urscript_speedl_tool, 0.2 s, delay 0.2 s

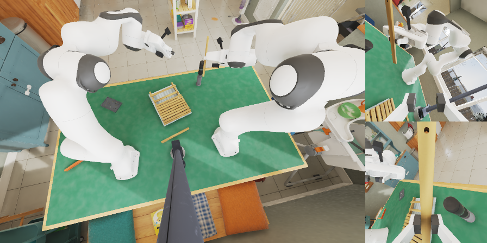R 158 580 660, -81 39 43, 58 62 52, 15. L -66 515 642, 88 0 -47, -24 -86 -44, 30. Camera 887, 0 93 36, 100 0 0

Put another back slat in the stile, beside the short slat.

speedl(in_tool([0.002, -0.190, 0.118, 0.37, 0.35, 0.44]), a=5) # right
rq_move(255) # right
speedl(in_tool([0.000, 0.000, 0.001, 0.00, 0.00, 0.00]), a=5) # left
rq_move(158) # left
